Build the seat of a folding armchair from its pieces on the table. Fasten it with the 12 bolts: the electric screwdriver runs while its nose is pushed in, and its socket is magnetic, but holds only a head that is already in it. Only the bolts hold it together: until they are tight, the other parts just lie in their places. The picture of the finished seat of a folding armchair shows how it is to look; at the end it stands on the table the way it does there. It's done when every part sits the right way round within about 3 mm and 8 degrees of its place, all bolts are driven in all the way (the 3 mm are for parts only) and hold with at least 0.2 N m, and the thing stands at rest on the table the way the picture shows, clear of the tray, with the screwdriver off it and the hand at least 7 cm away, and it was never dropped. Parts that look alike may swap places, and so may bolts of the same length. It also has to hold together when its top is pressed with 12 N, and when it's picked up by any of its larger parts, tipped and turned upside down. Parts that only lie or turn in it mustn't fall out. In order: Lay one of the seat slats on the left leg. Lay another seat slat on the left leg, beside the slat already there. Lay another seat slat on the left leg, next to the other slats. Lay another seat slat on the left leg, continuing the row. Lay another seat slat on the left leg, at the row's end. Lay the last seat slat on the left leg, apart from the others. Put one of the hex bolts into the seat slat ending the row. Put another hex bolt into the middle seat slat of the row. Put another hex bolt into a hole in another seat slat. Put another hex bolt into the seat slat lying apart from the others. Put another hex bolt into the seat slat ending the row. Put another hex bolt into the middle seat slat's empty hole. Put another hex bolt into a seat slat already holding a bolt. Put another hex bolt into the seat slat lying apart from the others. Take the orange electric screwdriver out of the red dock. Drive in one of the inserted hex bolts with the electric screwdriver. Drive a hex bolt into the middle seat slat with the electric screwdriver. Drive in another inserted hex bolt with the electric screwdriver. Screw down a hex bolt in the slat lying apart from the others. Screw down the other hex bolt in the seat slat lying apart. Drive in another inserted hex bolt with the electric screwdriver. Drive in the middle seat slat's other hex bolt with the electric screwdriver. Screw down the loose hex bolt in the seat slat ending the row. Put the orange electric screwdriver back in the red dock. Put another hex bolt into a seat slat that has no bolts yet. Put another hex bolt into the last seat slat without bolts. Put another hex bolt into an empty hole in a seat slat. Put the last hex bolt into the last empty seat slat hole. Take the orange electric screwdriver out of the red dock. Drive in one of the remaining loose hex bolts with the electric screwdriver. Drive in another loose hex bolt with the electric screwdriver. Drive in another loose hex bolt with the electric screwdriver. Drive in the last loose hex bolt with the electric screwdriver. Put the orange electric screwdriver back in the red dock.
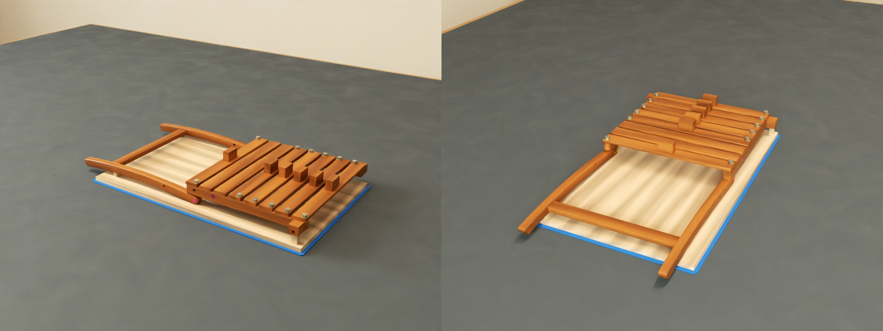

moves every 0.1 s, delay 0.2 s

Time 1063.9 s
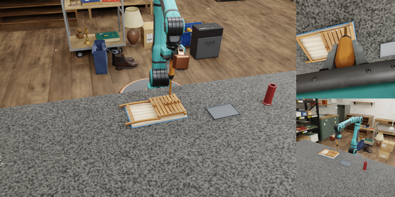C536 R534671540500600500596500528031

hold
hold
hold
hold
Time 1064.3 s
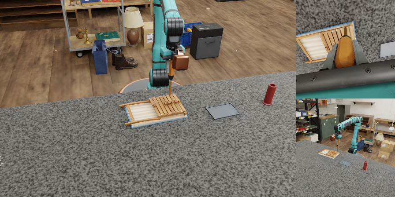C536 R534671540500600500596500528031

hold
hold
R500502501
hold
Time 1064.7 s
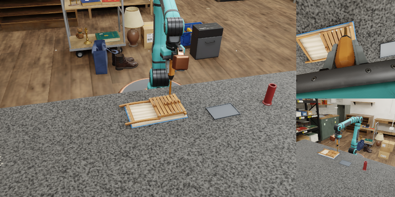C536 R534671540500600500596500528031

hold
hold
R499501501
hold
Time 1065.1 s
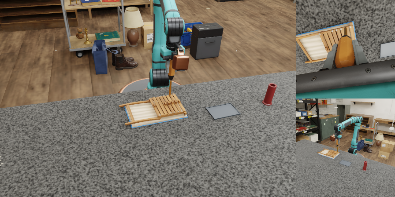C536 R534671540500600500596500528031

hold
hold
hold
hold
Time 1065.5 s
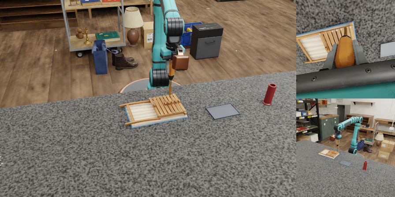C536 R534671540500600500596500528031

hold
hold
R500502501
hold
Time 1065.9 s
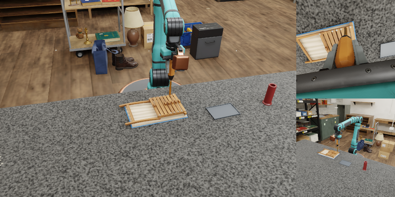C536 R534671540500600500596500528031

hold
hold
R499502501
hold
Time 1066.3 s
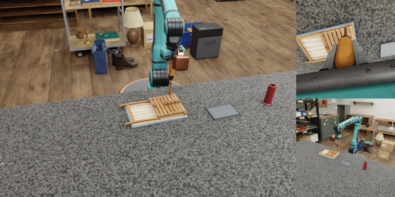C536 R534671540500600500596500528031

hold
hold
R500502501
hold
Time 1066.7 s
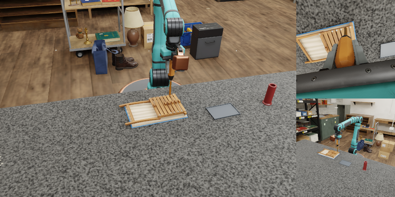C536 R534672540500600500596500528031

hold
hold
hold
R499502501
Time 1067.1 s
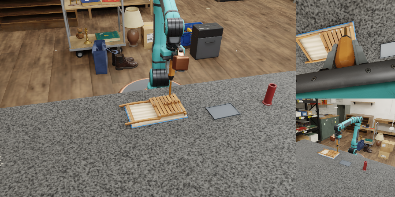C536 R534672540500600500596500528031

hold
R500502501
R500502501
hold
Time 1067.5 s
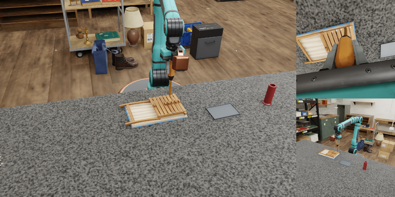C536 R534672540500600500596500528031

hold
hold
R499502501
hold
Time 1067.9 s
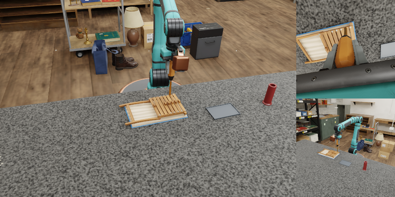C536 R534672540500600500596500528031

hold
hold
R500502501
hold
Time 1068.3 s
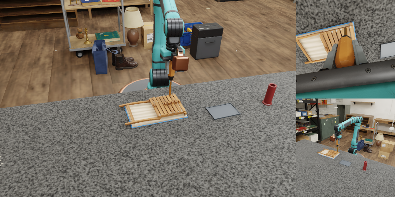C536 R534672540500600500596500528031

hold
hold
hold
hold
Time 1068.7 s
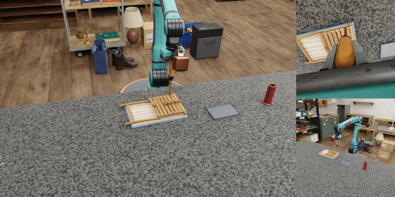C536 R534672540500600500596500528031

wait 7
R500498501
R500485501
R500475500
R500477501
hold
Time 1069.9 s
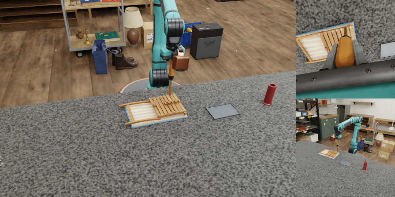C536 R534671540500600500596500528031

R500497501
hold
hold
hold
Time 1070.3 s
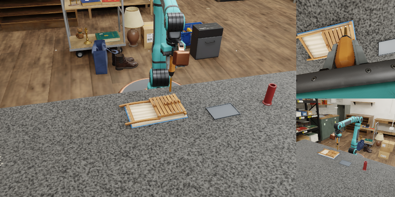C536 R534666540500600500596500528031

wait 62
R501495501
R505486501
R514477500
R531477499
R546484499
